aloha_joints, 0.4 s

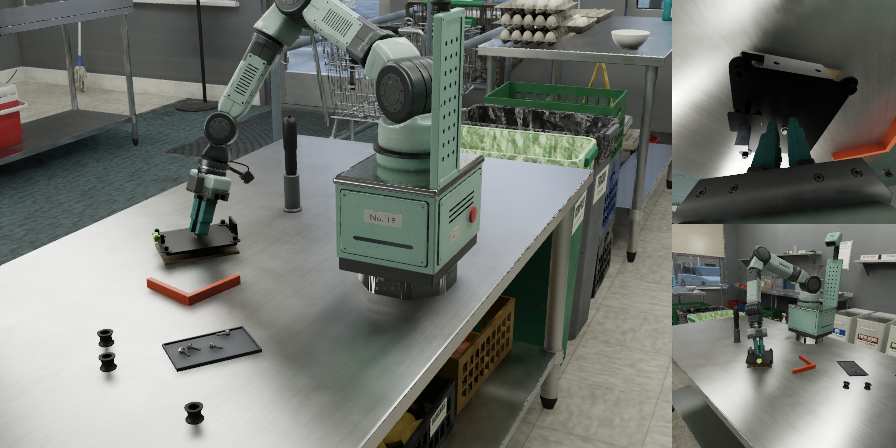R joints 26 63 34 107 -38 15 -43, 478 46 48, 10 34 -93, -94 33 2, 15. Camera -629 1469 713, 44 -83 -35, -88 -47 -2
[0.462, 1.099, 0.601, 1.866, -0.672, 0.269, -0.746, 0.16]

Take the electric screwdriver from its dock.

[0.483, 1.054, 0.636, 1.887, -0.654, 0.302, -0.746, 0.16]
